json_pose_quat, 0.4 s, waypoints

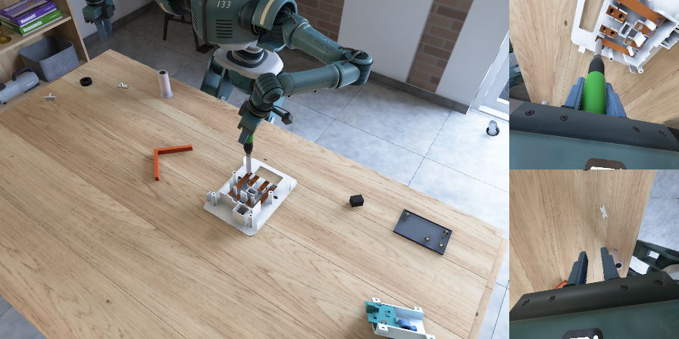R 329 -311 266, -1 1 -100, -97 -26 0, 24. L 399 343 193, 5 -33 -94, 99 15 0, 34. Base. Camera 1104 867 1027, -55 -38 -75, -57 82 0
{"right": {"position": [0.329, -0.311, 0.266], "rotation": [0.001, -0.793, 0.610, 0.005], "gripper": 0.024}, "left": {"position": [0.399, 0.343, 0.193], "rotation": [0.128, 0.642, 0.748, -0.112], "gripper": 0.034}, "base": [0.000, 0.000, 0.000]}

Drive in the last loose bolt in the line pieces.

{"right": {"position": [0.329, -0.310, 0.266]}, "left": {"position": [0.399, 0.343, 0.189], "rotation": [0.128, 0.643, 0.747, -0.111], "gripper": 0.000}}
